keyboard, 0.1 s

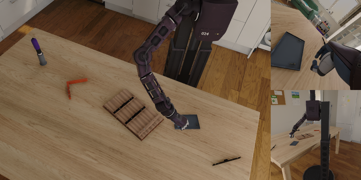R 312 1144 654, 14 99 -5, 94 -15 -32, 1, tips 15 29 90, 15 50 91, 5 37 62, -8 34 55, -18 33 50. Base. Camera 1208, 4 79 62, 100 -6 0

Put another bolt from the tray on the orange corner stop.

> d19 f2 w7 q4
